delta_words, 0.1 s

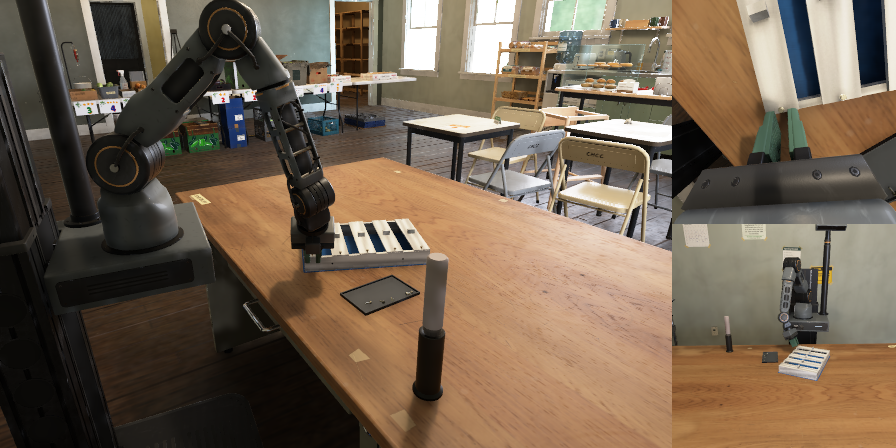R -63 458 933, -5 90 43, 100 3 5, 13. Base. Camera 514, -1 38 93, 100 2 0

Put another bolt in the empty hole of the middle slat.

R right 4 up 14 near 8 tipnear 3 cw 3 tipleft 3 B500500500
